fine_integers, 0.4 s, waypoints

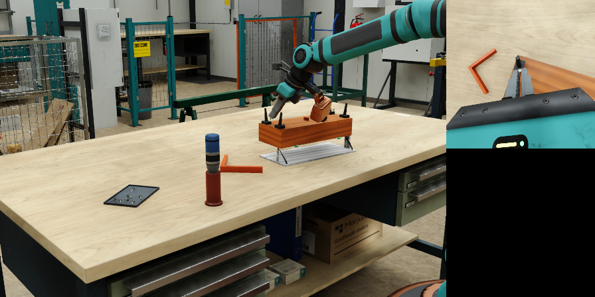R 733 125 152, 49 23 -84, 44 -90 1, 6. Camera -587 1229 505, 80 -54 -26, -57 -82 -2
73273,12464,15208,-28257,-6655,-8425,600

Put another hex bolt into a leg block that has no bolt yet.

73359,12483,14881,-28262,-6639,-8437,0
